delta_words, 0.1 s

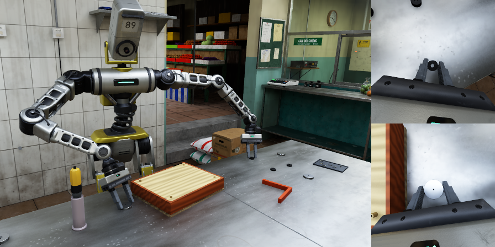R -215 570 998, 42 86 -28, -57 1 -82, 47. L 378 570 1529, 1 87 -50, -100 0 -1, 26. Base. Camera 587, 0 25 97, 100 -2 0

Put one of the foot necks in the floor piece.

R right 0 tipaway 0 close 10 L close 25 B500500500
